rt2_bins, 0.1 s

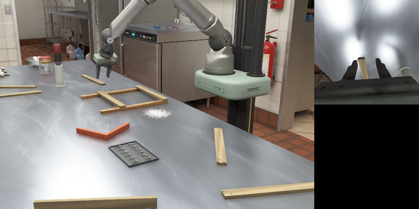R 549 -299 64, 3 -40 -91, 100 7 0, 48. Base. Camera 1177 1358 455, -47 -83 -30, -87 50 0

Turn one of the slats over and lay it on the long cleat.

0 125 113 126 123 128 127 145 128 128 128
